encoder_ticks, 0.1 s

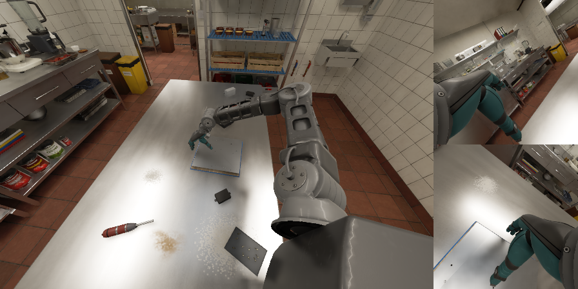R joints 38 95 -63 98 91 -41 -3, 421 -561 839, -24 -3 -97, 97 10 -24, 96, tips 15 -12 123, 21 106 124, 4 106 125, -12 107 122. L joints 26 15 6 125 34 -85 -6, 569 242 1107, 47 -18 -86, -81 29 -50, 96, tips 15 12 123, 21 -106 124, 4 -106 125, -13 -107 122. Torso joints 324. Base. Head -73 49. Camera 182 -75 1485, 19 -63 -76, -96 -29 0
2478,3129,1326,3166,3088,1582,2019,96,15,-12,123,21,106,124,4,106,125,-12,107,122,2342,2214,2118,3475,2430,1082,1981,96,15,12,123,21,-106,124,4,-106,125,-13,-107,122,324,0,0,2048,1215,2606

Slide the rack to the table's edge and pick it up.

2464,3106,1314,3146,3077,1607,2015,96,15,-12,123,21,105,125,4,106,126,-12,107,122,2342,2214,2118,3475,2430,1082,1981,96,15,12,123,21,-106,124,4,-106,125,-13,-107,122,324,0,0,2048,1215,2606
